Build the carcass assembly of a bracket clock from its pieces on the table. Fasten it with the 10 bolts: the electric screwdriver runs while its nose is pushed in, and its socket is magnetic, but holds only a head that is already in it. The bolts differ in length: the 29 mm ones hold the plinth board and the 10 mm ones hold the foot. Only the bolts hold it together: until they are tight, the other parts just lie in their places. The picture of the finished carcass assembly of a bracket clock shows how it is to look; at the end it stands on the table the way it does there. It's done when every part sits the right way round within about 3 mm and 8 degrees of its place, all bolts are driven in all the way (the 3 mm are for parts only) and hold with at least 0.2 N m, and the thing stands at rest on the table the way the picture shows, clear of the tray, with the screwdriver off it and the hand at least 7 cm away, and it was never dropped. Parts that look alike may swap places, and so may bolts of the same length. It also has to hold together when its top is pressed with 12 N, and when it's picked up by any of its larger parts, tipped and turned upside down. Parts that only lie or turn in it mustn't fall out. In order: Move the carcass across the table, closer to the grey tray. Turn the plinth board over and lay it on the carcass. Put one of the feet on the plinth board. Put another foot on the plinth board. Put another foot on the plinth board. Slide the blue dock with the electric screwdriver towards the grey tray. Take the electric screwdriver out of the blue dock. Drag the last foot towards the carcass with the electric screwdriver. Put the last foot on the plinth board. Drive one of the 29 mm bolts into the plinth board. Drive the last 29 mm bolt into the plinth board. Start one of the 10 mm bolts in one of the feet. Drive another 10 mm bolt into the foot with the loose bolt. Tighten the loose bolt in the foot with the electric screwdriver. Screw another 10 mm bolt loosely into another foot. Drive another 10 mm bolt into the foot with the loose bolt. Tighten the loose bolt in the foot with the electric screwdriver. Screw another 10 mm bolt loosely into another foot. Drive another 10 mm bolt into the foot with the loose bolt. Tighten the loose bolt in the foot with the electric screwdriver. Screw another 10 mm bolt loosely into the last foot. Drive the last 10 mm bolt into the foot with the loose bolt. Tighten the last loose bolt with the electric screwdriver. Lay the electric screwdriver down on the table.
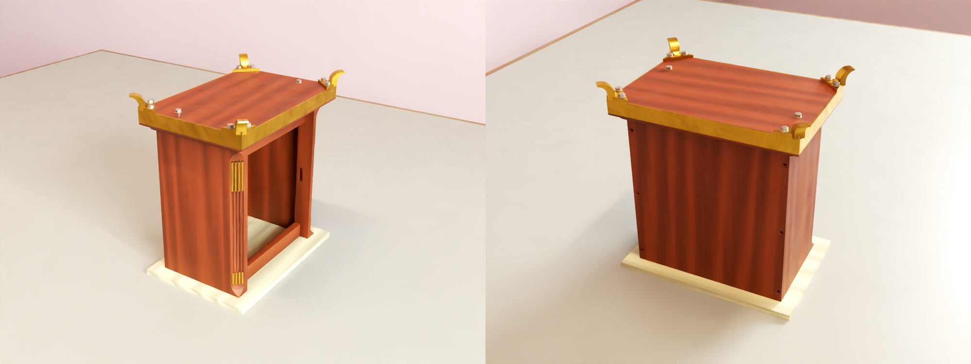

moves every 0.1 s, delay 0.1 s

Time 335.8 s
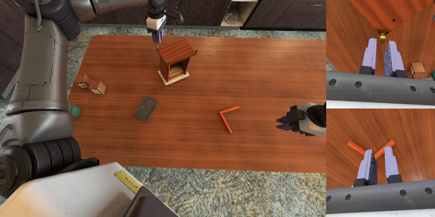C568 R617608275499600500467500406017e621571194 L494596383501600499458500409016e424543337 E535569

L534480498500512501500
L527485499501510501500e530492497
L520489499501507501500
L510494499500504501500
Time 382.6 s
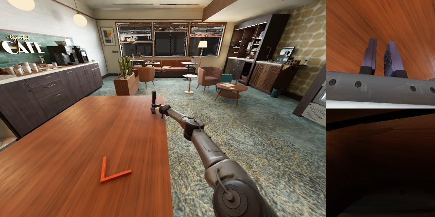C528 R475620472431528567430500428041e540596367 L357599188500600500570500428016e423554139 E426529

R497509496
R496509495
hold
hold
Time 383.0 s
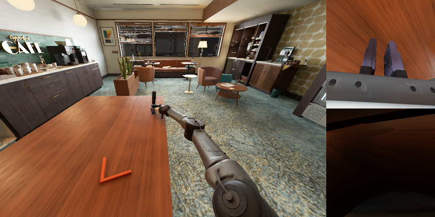C528 R475620472431528567430500429040e541596366 L357599188500600500570500428016e423554139 E426529

hold
hold
hold
hold
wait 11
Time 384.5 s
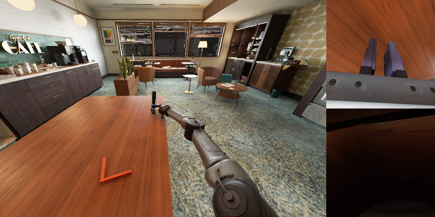C528 R475620472432528567430500429040e540596366 L357599188500600500570500428016e423554139 E426529

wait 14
R495506495
hold
hold
hold
hold
hold
R494506494
R494506493
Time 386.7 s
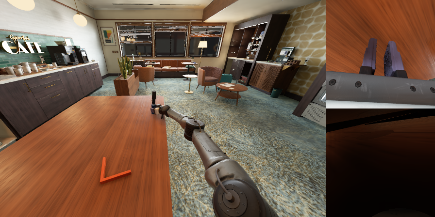C528 R475621472432528568430500429040e540596366 L357599188500600500570500428016e422554139 E426529

R493505492
R492505492
R491505491
R491505490
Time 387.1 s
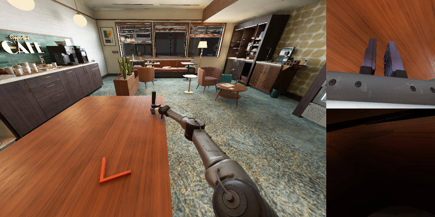C528 R475621472432528568429500429040e540596366 L357599189500600500570500428016e422554139 E426529

R490505490
R489505489
R489505488
R488505488
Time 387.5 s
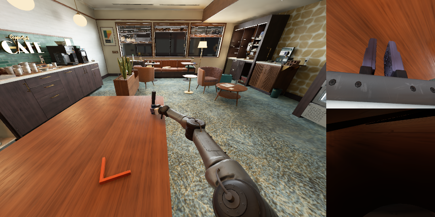C528 R474621471433528568429500430040e541595366 L357599189500600500570500428016e422554139 E426529

R487505488
R487505488
R486505487
R486504487
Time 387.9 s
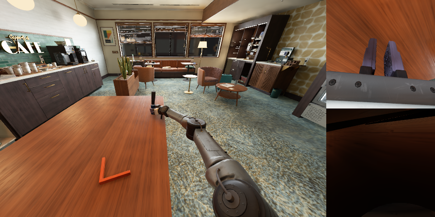C528 R474621471433528569429501430040e542595366 L357599189500600500570500428016e422554139 E426529

R485504487
R485504488
R485504488
R485504488
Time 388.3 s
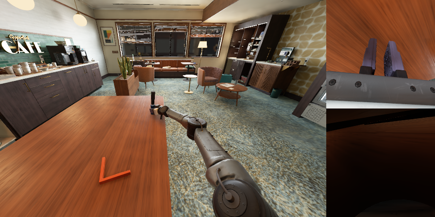C528 R473621470433529569429500430040e543594367 L357599189500600500570499428016e422554139 E426529

R485504488
R484504488
R484503488
R485503489
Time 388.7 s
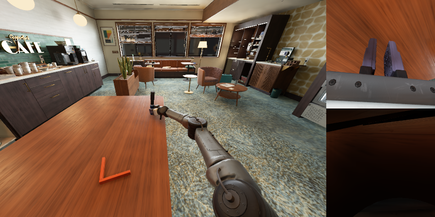C528 R473621469433529568429500430040e544594367 L357599189500600500570499428016e422554139 E426529

hold
hold
hold
hold
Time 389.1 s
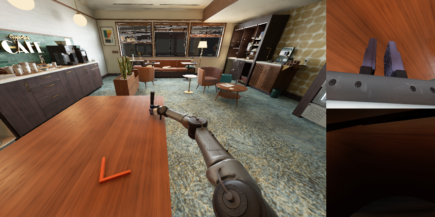C528 R472620468433529568429501430040e544593367 L357599188500600500570499428016e422554139 E426529

hold
hold
hold
hold
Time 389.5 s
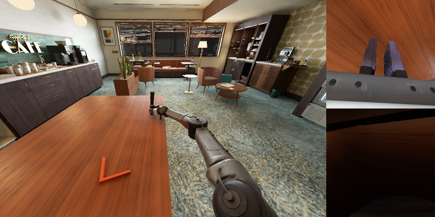C528 R472620468433529568429501430040e544593367 L357599188500600500570499428016e422554139 E426529

hold
hold
hold
hold
hold
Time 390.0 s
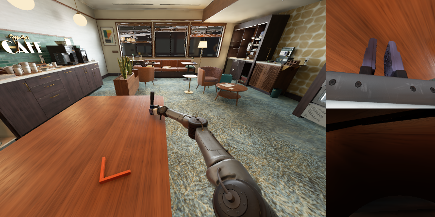C528 R472620468433529568429501430040e544593367 L357599188500600500570499428016e422554139 E426529

hold
hold
hold
hold
hold
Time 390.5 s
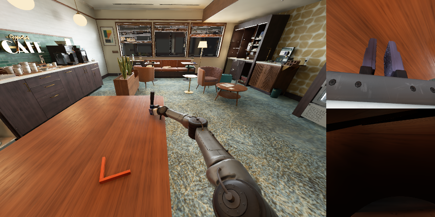C528 R472620468433529568429500430040e544593367 L357599188500600500570499428016e422554139 E426529

hold
hold
hold
hold
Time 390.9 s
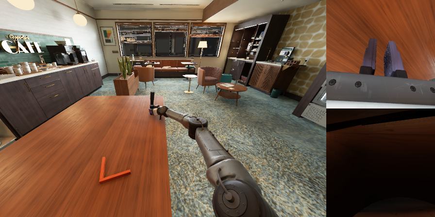C528 R472620468433529568429500430040e544593367 L357599188500600500570499428016e422554139 E426529

hold
hold
hold
hold
hold
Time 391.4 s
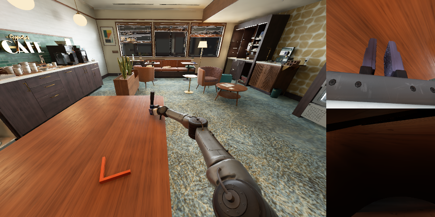C528 R472620468433529568429500430040e544593367 L357599188500600500570499428016e422554139 E426529

hold
hold
hold
hold
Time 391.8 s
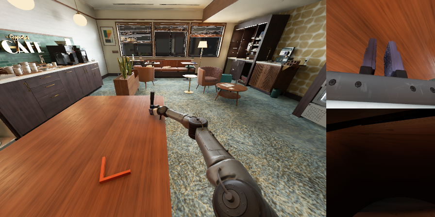C528 R472620468433529568429500430040e544593367 L357599188500600500570499428016e422554139 E426529

hold
hold
hold
hold
hold
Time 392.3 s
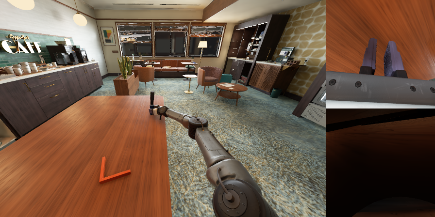C528 R472620468433529568429500430040e544593367 L357599188500600500570499428016e422554139 E426529

hold
hold
hold
hold
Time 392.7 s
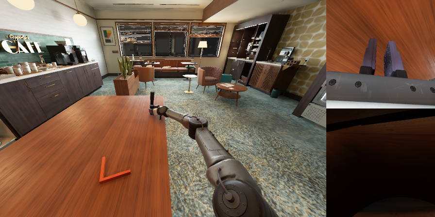C528 R472620468433529568429500430040e544593367 L357599188500600500570499428016e422554139 E426529

hold
hold
hold
hold
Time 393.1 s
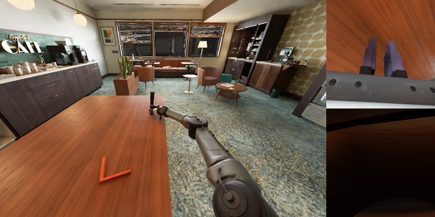C528 R472620468433529568429500430040e545593367 L357599188500600500570499428016e422554139 E426529

hold
hold
hold
hold
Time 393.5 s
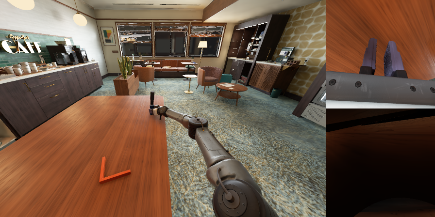C528 R472620468433529568429500430040e545593367 L357599188500600500570499428016e422554139 E426529

hold
hold
hold
hold
hold
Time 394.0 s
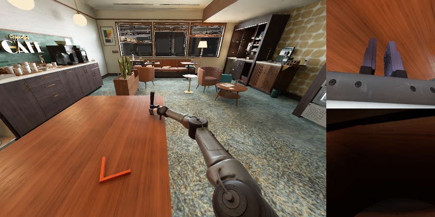C528 R472620468433529568429500430040e545593367 L357599188500600500570499428016e422554139 E426529

hold
hold
hold
hold
R487503494
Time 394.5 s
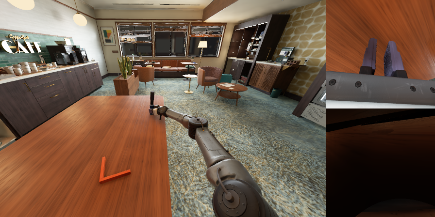C528 R472620468433529568429500430040e545593367 L357599188500600500570499428016e422554139 E426529

R486503492500496499500
R484503490500494500500
R481504487499492500500
R479504483499491500500
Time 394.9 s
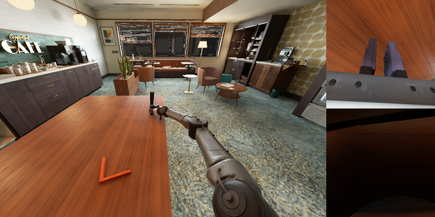C528 R472620467431529567430501428040e545594367 L357599188500600500570499428016e422554139 E426529

R479504482499491500500
R481504482499490500500
R482504483499491500500
R484504483499491500500
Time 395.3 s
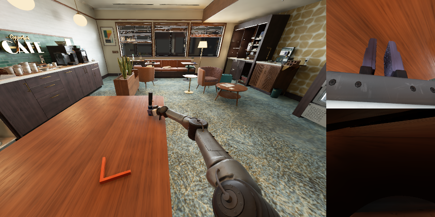C528 R468620464425529560438500422040e545595366 L357599188500600500570500428016e422554139 E426529

R484504482499491500500
R483504480499490501500
R483503480499490500500
R484503480499490500500
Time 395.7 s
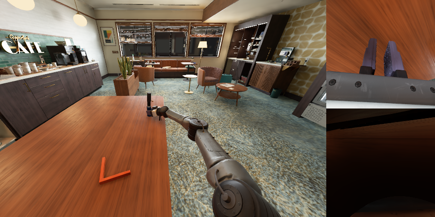C528 R466620461420528553445501417040e545596366 L357599189500600500570500428016e422554139 E426529

R486503481499491500500
R487503481499491500500
R489497480499490500500e500507499
R488497479499490500500e500508498
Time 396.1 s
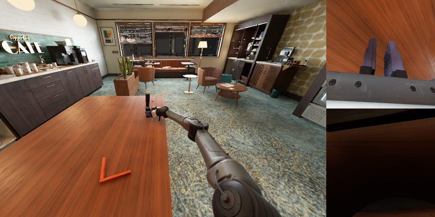C528 R464620457416529545453501412039e545597366 L357599189500600500570500428016e422554139 E426529

R489498481499491501500e501504500
R491498485499491500500
R493497486500491500500
R493498484500491500500
